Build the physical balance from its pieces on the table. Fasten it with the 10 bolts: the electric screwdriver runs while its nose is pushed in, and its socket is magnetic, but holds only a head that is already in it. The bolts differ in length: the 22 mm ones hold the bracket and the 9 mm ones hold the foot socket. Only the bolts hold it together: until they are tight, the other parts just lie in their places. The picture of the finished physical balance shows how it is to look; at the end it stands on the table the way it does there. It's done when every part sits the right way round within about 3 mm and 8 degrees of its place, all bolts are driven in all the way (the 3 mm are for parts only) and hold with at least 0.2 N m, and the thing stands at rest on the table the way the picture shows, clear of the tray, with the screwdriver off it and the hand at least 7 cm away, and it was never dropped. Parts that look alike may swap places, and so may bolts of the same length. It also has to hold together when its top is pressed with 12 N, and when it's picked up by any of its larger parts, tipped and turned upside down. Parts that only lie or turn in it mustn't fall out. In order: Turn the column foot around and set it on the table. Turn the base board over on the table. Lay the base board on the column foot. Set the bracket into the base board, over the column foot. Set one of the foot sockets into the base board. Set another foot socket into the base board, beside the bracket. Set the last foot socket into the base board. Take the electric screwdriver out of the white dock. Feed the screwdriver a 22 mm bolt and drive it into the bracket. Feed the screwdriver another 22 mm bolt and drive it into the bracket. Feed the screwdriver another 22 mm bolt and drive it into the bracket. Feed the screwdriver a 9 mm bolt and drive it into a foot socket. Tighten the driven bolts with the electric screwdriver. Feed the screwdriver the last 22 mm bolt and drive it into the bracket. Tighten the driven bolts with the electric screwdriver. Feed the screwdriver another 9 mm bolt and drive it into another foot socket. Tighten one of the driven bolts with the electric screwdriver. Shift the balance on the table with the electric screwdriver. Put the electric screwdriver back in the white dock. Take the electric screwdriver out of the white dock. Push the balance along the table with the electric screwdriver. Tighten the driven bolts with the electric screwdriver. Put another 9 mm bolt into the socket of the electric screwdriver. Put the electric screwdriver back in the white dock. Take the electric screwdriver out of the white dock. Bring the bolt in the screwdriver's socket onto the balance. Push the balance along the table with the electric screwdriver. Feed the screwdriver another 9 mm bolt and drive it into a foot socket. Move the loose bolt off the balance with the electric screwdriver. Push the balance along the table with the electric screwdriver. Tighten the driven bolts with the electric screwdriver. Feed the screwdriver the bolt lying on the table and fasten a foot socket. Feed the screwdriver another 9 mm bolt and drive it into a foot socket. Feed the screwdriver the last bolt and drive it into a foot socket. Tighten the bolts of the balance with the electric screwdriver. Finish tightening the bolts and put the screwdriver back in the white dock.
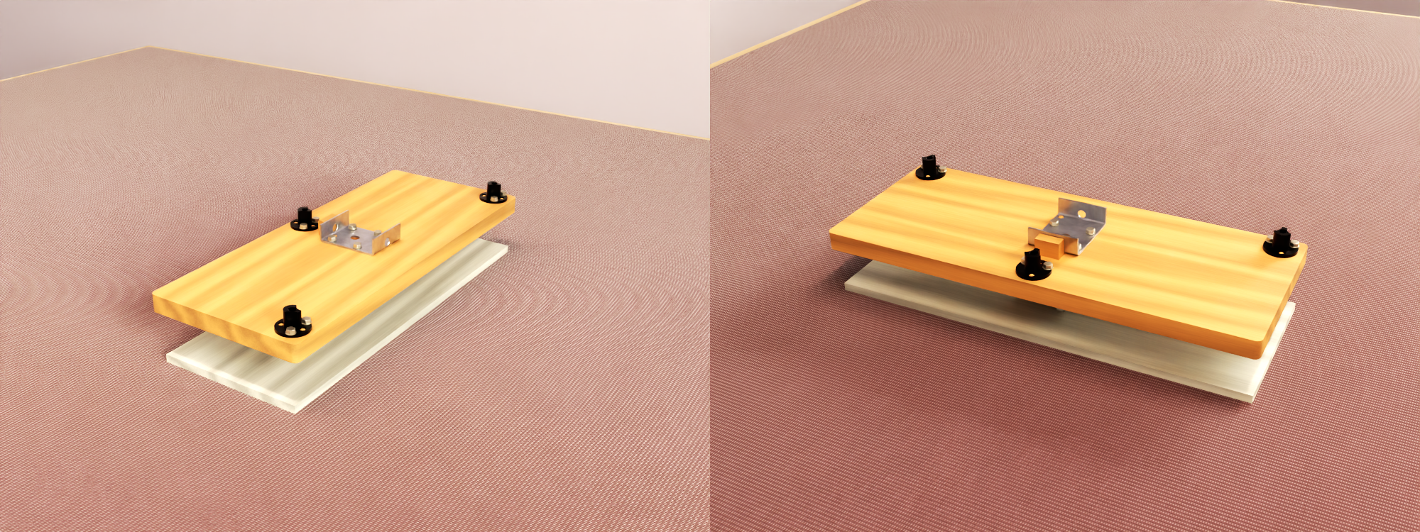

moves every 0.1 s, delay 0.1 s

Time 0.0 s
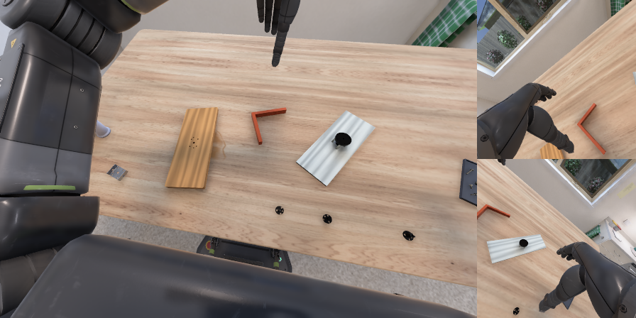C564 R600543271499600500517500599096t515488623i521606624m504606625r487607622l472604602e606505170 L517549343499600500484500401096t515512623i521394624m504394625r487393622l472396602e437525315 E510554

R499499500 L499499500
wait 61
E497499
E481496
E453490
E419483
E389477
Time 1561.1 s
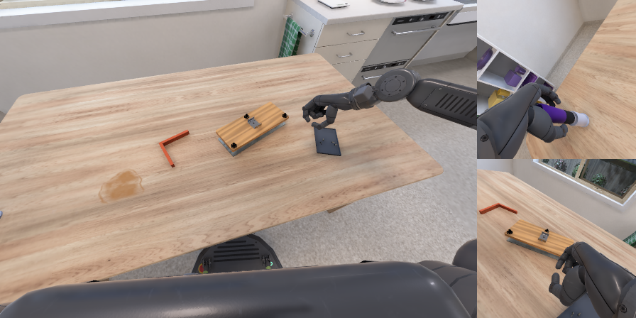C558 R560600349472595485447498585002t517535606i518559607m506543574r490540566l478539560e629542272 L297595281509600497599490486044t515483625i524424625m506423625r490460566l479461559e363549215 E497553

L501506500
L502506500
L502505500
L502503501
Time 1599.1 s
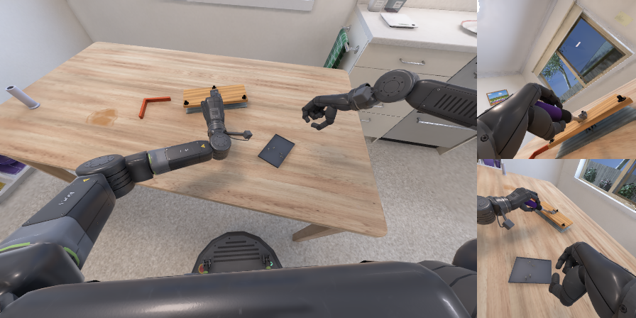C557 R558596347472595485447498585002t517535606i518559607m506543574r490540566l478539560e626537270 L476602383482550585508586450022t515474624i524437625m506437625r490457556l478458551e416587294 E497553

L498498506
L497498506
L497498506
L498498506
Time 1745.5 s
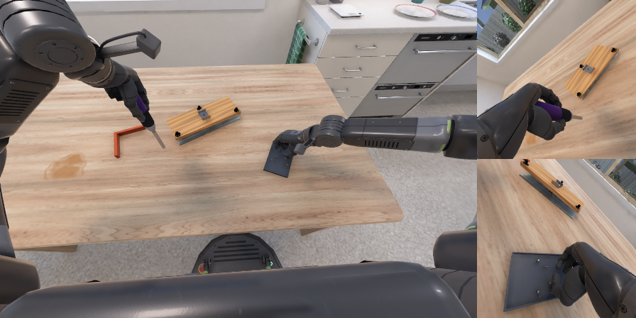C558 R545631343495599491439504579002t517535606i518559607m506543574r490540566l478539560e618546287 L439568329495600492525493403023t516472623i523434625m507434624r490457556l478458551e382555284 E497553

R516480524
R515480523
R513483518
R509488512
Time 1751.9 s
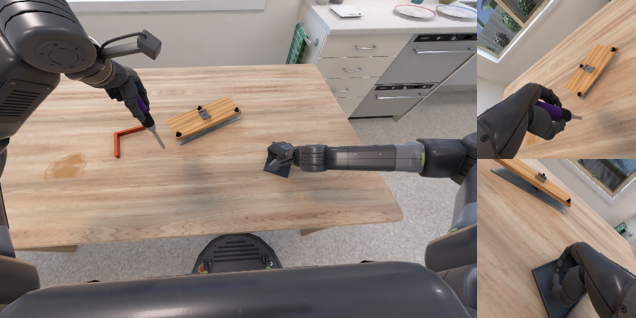C557 R533635335490599501469496595004t517533606i518560607m506543574r490540566l478539560e615557288 L437565331495600492524493403023t516472623i523434625m506434625r490457556l478458551e380552286 E497553

R502499493
R502499494 Lt501478493
R502499494
R502499494
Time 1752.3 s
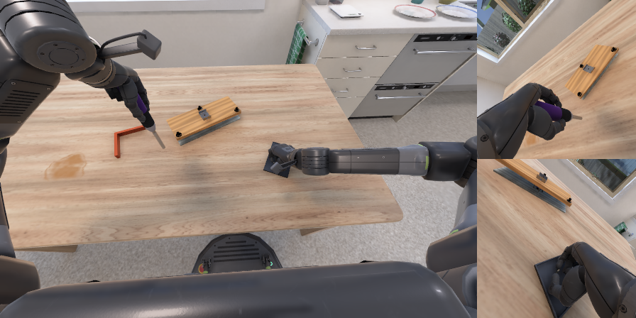C557 R533635332490599501469496595004t517533606i518560607m506543574r490540566l478539560e616558287 L437565331495600492524493403023t516472624i523434625m506434625r490457556l478458551e380552286 E497553

R502499493
R502498494
R502496495
R502492497
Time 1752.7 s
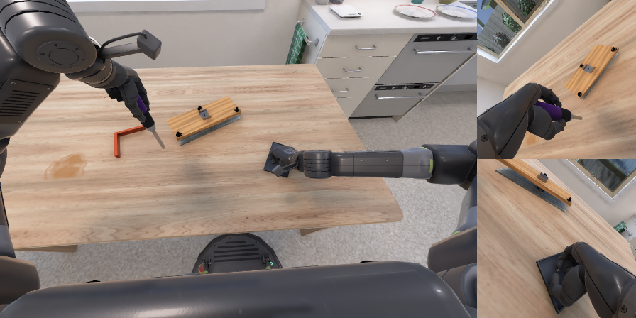C557 R534634330490599501469496595004t517533606i518560607m506543574r490540566l478539560e617558285 L437565331495600492524493403023t515472624i523434625m506434625r490457556l478458551e380552286 E497553

R505487501
R511484508
R518485515
R523486520e508483491
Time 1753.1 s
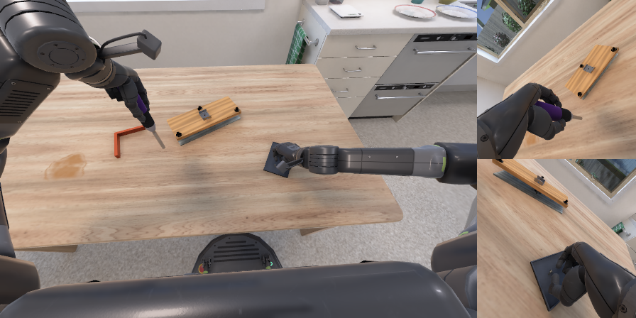C557 R537630332490599501469496595004t517533606i518560607m506543574r490540566l478539560e619555283 L437565331495600492524493403023t515472624i523434625m506434625r490457556l478458551e380552286 E497553

R523487522t500501500i500499500r500500499l501500499
R524487523m500500498r500500498
R524487523l500500498
R524485523m500500498r500500498
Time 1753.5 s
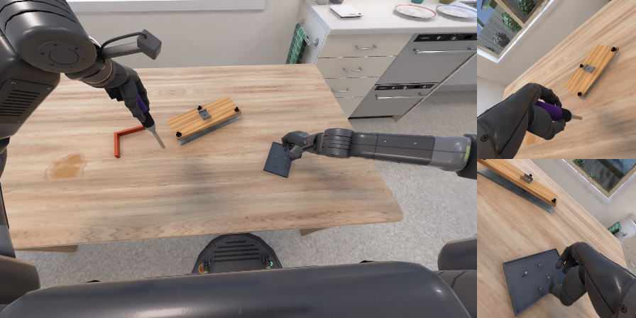C558 R550627341490599501469496595002t517534606i518560607m506543573r490540565l479539559e625551278 L439568329495600492525493403023t515472624i523434625m506434625r490457556l478458551e382555284 E497553

R522486521t500501500
R518489517m500500499
R511493512
R505495506m500500502r500500502l500500502
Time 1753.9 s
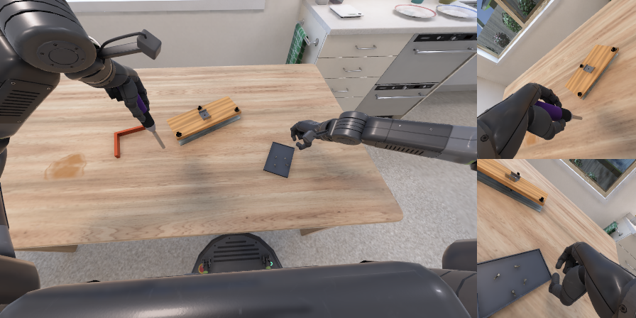C558 R557623348490599501469496595002t518535606i518560607m506543572r490540564l479539558e626549276 L439568329495600492525493403023t515472624i523434625m506434625r490457556l478458551e382555284 E497553

hold
Rm500500502
hold
hold
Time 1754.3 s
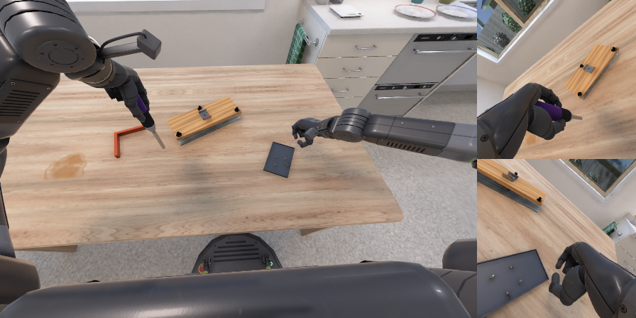C558 R557623349490599501469496595001t518535606i518560607m506543574r490540566l478539560e626548276 L439568329495600492525493403023t515472624i523434625m506434625r490457556l478458551e382555284 E497553

hold
hold
hold
hold
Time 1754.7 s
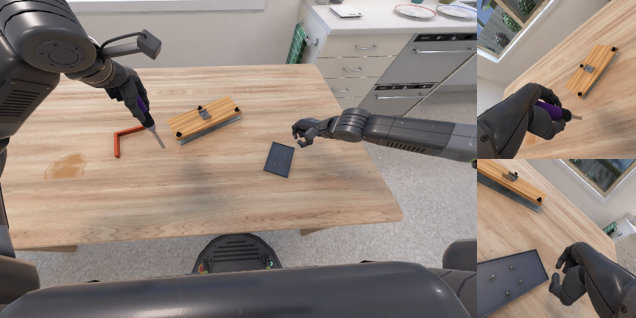C558 R557623349490599501469496595001t518535606i518560607m506543574r490540566l478539560e626548276 L439568329495600492525493403023t515472624i523434625m506434625r490457556l478458551e382555284 E497553

hold
hold
hold
R500499499
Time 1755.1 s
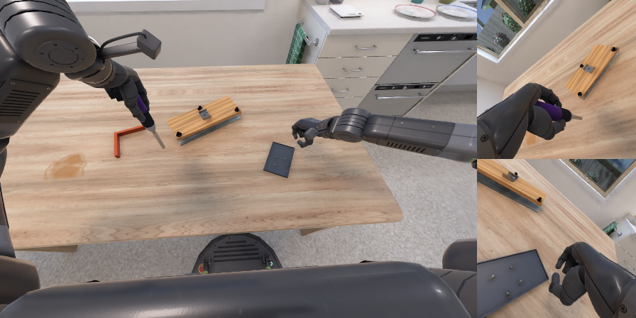C558 R557623349490599501469496595001t518535606i518560607m506543574r490540566l478539560e626548276 L439568329495600492525493403023t515472624i523434625m506434625r490457556l478458551e382555284 E497553

hold
hold
hold
hold
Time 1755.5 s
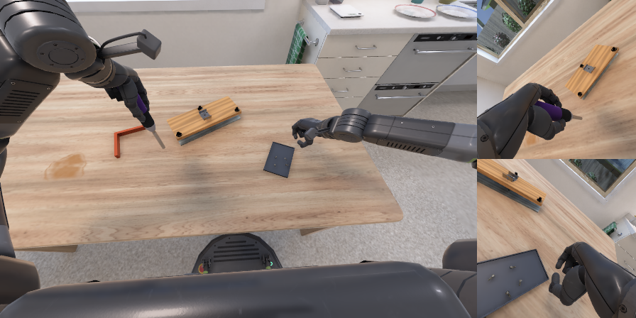C558 R557623349490599501469496595001t518535606i518560607m506543574r490540566l478539560e626548276 L439568329495600492525493403023t515472624i523434625m506434625r490457556l478458551e382555284 E497553

hold
hold
hold
hold
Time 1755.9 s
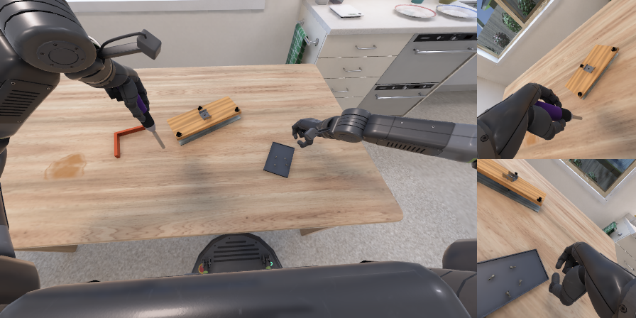C558 R557623349490599501469496595001t518535606i518560607m506543574r490540566l478539560e626548276 L439568329495600492525493403023t515472624i523434625m506434625r490457556l478458551e382555284 E497553

hold
hold
hold
hold
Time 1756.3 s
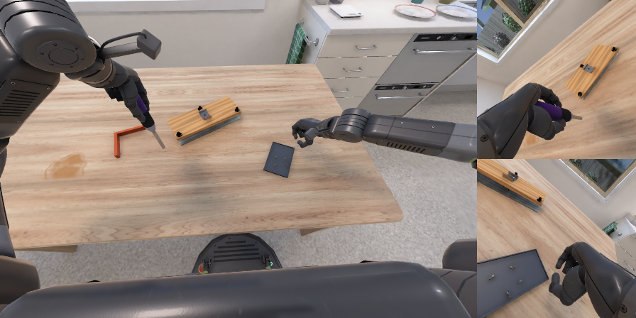C558 R557623349490599501469496595001t518535606i518560607m506543574r490540566l478539560e626548276 L439568329495600492525493403023t515472624i523434625m506434625r490457556l478458551e382555284 E497553

hold
hold
hold
hold
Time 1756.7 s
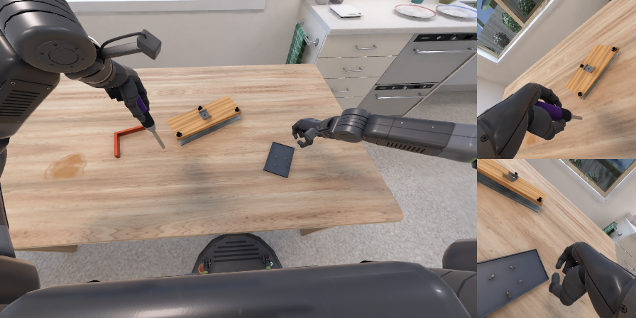C558 R557623349490599501469496595001t518535606i518560607m506543574r490540566l478539560e626548276 L439568329495600492525493403023t515472624i523434625m506434625r490457556l478458551e382555284 E497553

hold
hold
hold
hold
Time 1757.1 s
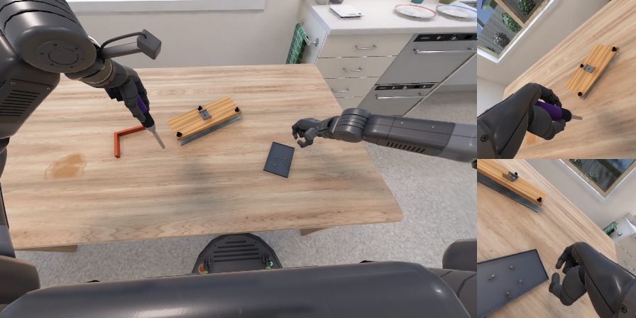C558 R557623349490599501469496595001t518535606i518560607m506543574r490540566l478539560e626548276 L439568329495600492525493403023t515472624i523434625m506434625r490457556l478458551e382555284 E497553

hold
hold
hold
hold
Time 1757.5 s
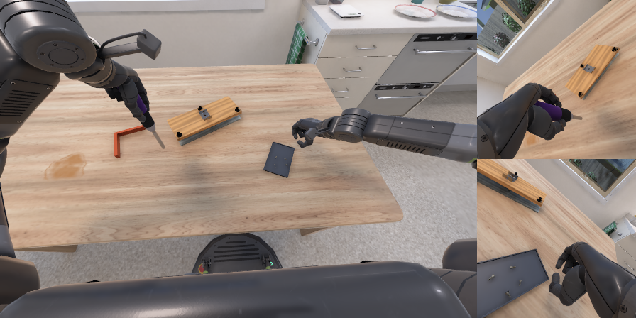C558 R557623349490599501469496595001t518535606i518560607m506543574r490540566l478539560e626548276 L439568329495600492525493403023t515472624i523434625m506434625r490457556l478458551e382555284 E497553

hold
hold
hold
hold
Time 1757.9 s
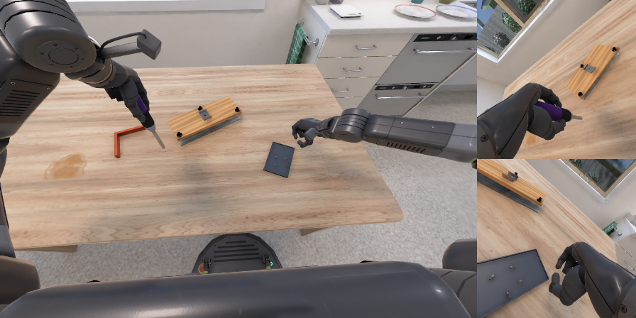C558 R557623349490599501469496595001t518535606i518560607m506543574r490540566l478539560e626548276 L439568329495600492525493403023t515472624i523434625m506434625r490457556l478458551e382555284 E497553

hold
hold
R499499498500501500500
R499500497500504501500
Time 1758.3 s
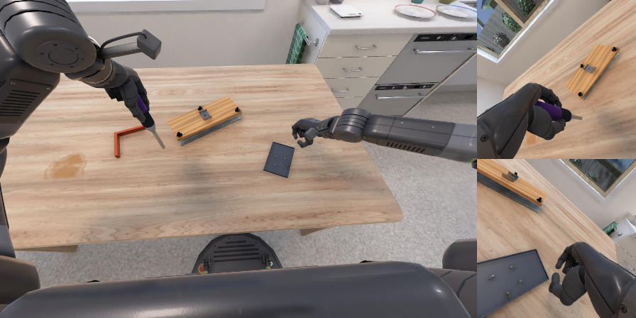C558 R557623349490599501469496595001t518535606i518560607m506543574r490540566l478539560e626548276 L439568329495600492525493403023t515472624i523434625m506434625r490457556l478458551e382555284 E497553

R498500495500508501500
R497501493501513502500
R495502491502519503500
R494504488502524504500e497510504 Lm500510496
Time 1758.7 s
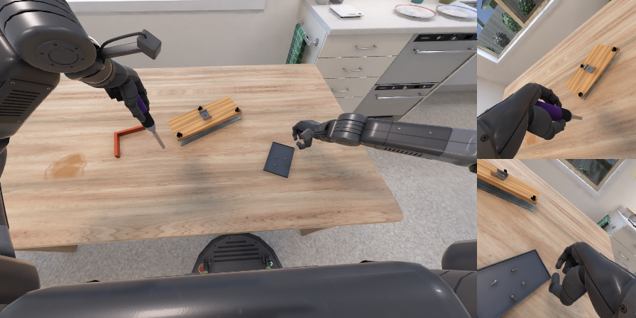C558 R556624346487599504486494599001t518535606i518560607m506543574r490540566l478539560e626551276 L439568329495600492525493403023t515472624i523434625m506434625r490457556l478458551e382555284 E497553

R493504487503527505500
R492504487503529506500
R492504487502530506500
R492504486501530507500
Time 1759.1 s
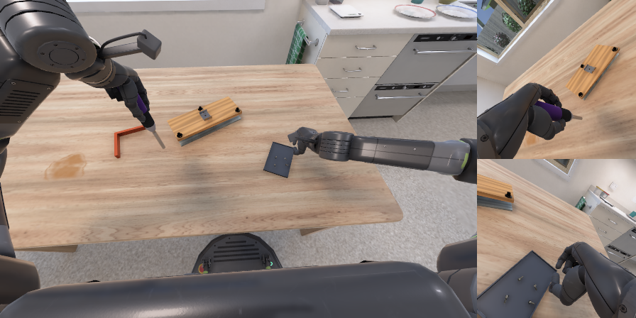C557 R552622344484598512521491597001t518535606i518560607m506543574r490540566l478539560e622552279 L437565331495600492524493403023t516472624i523434625m507434624r490457556l478458551e380552286 E497553

R492504486500530507500e484513519
R493504486500529507500
R493504487500526506500
R494504488500522505500
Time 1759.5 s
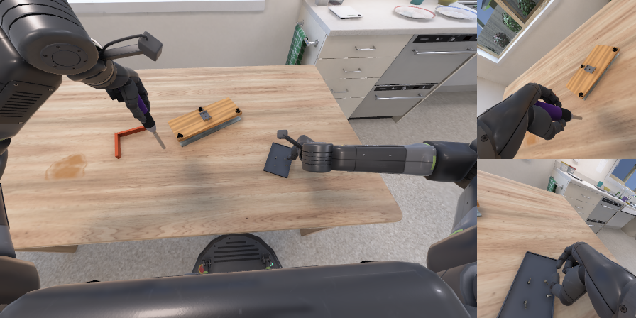C557 R549625339481596520559495581001t518535606i518560607m506543574r490540566l478539560e616558286 L437566331495600492524493403023t516472624i523434625m507434624r490457556l478458551e380552286 E497553

R496502492500517504500e488508512
R497501495500511503500
R499500497500506501500
hold
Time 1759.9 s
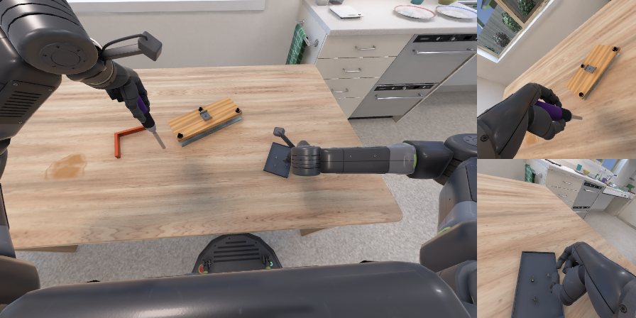C557 R547626336480595524575498566001t518535606i518560607m506543574r490540566l478539560e612562291 L437565331495600492524493403023t516472624i523434625m507434624r490457556l478458551e380552286 E497553

R500499499500501500500
hold
hold
hold
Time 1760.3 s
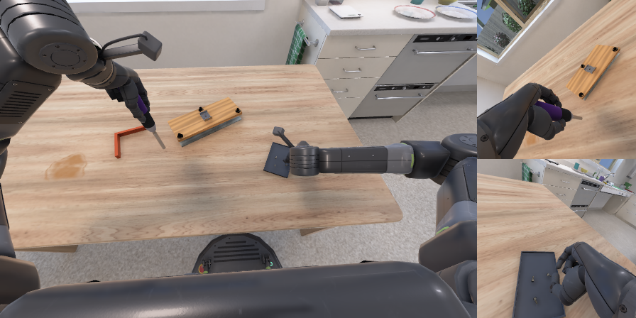C557 R547626336481595525576498565001t518535606i518560607m506543574r490540566l478539560e611563291 L437565331495600492524493403023t516472624i523434625m507434624r490457556l478458551e380552286 E497553

hold
hold
hold
hold
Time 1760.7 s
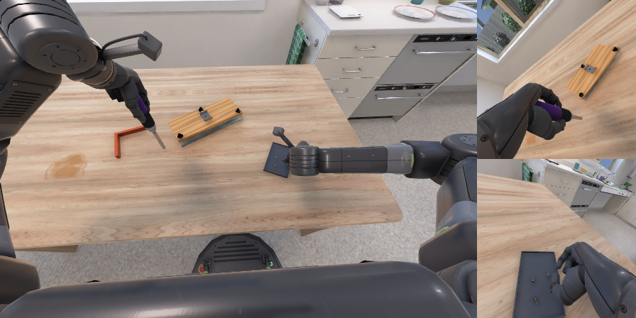C557 R547626336481595525576498565001t518535606i518560607m506543574r490540566l478539560e611563291 L437565331495600492524493403023t516472624i523434625m507434624r490457556l478458551e380552286 E497553

hold
hold
hold
hold
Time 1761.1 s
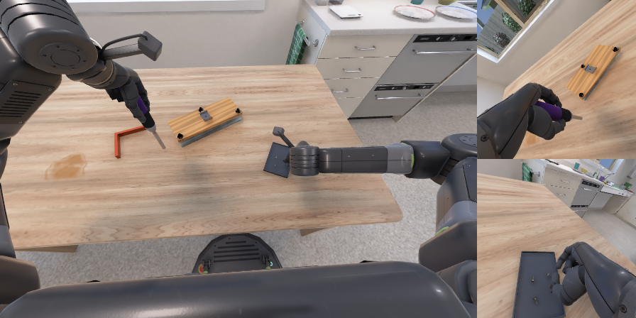C557 R547626336481595525576498565001t518535606i518560607m506543574r490540566l478539560e611563291 L437565331495600492524493403023t516472624i523434625m507434624r490457556l478458551e380552286 E497553

hold
hold
hold
hold
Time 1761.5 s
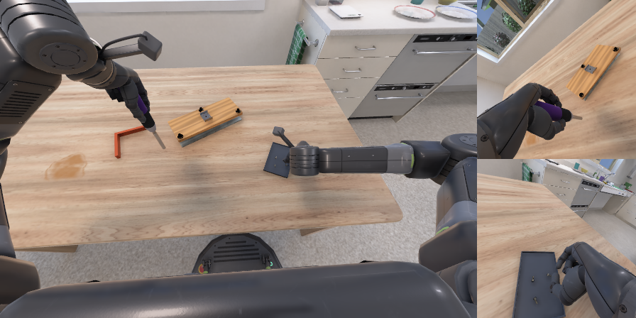C557 R547626336481595525576498565001t518535606i518560607m506543574r490540566l478539560e611563291 L437565331495600492524493403023t516472624i523434625m507434624r490457556l478458551e380552286 E497553

hold
hold
hold
hold
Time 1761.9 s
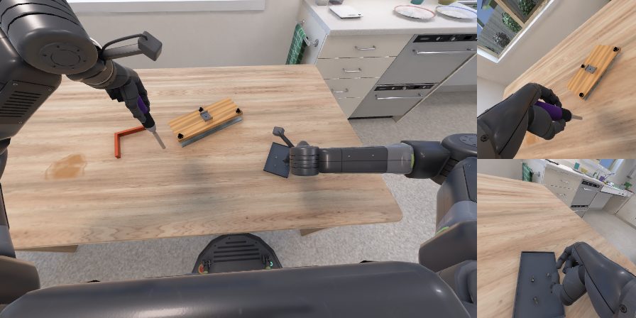C557 R547626336481595525576498565001t518535606i518560607m506543574r490540566l478539560e611563291 L437565331495600492524493403023t516472624i523434625m507434624r490457556l478458551e380552286 E497553

hold
hold
hold
hold
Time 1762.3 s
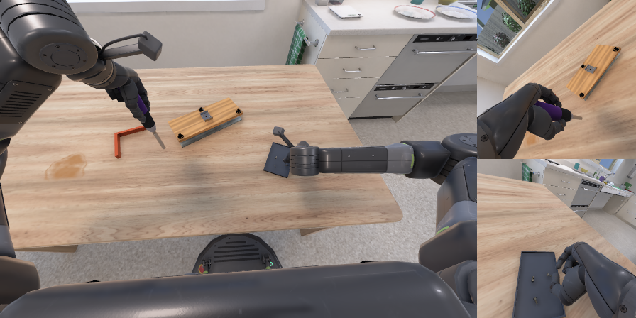C557 R547626336481595525576498565001t518535606i518560607m506543574r490540566l478539560e611563291 L437565331495600492524493403023t516472624i523434625m507434624r490457556l478458551e380552286 E497553

hold
hold
hold
hold
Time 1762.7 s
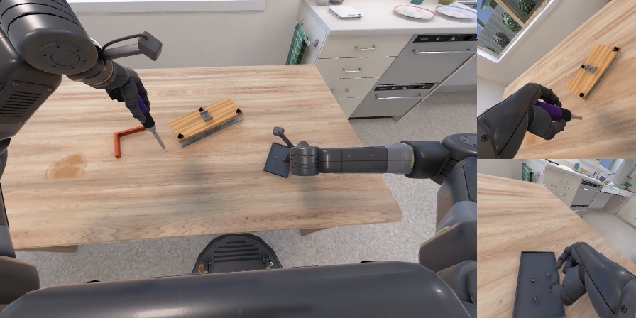C557 R547626336481595525576498565001t518535606i518560607m506543574r490540566l478539560e611563291 L437565331495600492524493403023t516472624i523434625m507434624r490457556l478458551e380552286 E497553

hold
hold
hold
hold
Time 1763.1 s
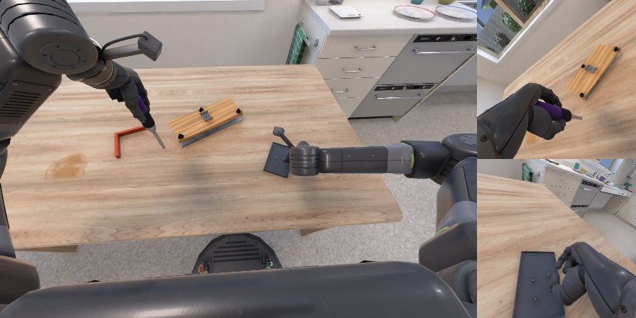C557 R547626336481595525576498565001t518535606i518560607m506543574r490540566l478539560e611563291 L437565331495600492524493403023t516472624i523434625m507434624r490457556l478458551e380552286 E497553

hold
hold
hold
hold
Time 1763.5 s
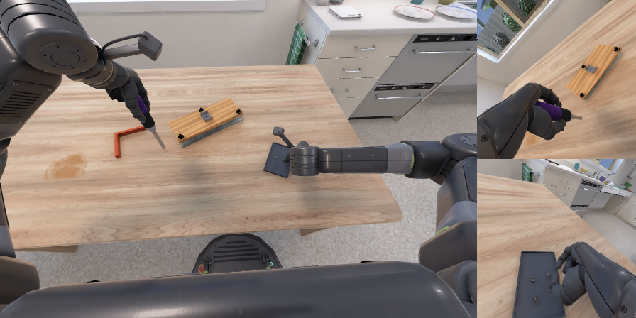C557 R547626336481595525576498565001t518535606i518560607m506543574r490540566l478539560e611563291 L437565331495600492524493403023t516472624i523434625m507434624r490457556l478458551e380552286 E497553

hold
hold
hold
R500501500
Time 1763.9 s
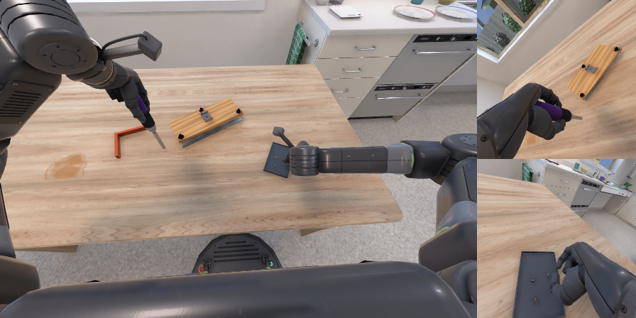C557 R547626336481595525576498565001t518535606i518560607m506543574r490540566l478539560e611563291 L437565331495600492524493403023t516472624i523434625m507434624r490457556l478458551e380552286 E497553

R499505500
R499510501
R499513501
R499514501
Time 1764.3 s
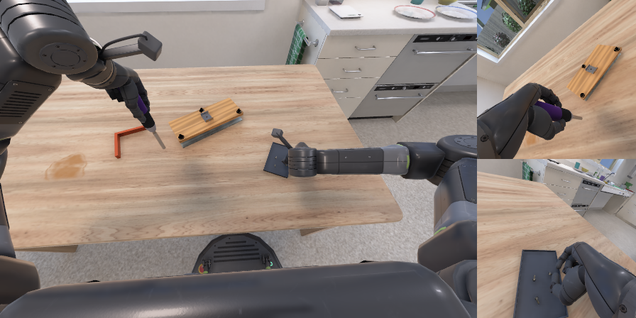C557 R547630337481595525576498565001t518535606i518560607m506543574r490540566l478539560e610565292 L437565331495600492524493403023t516472624i523434625m507434624r490457556l478458551e380552286 E497553

R498512500
R499508500
R500505499
hold
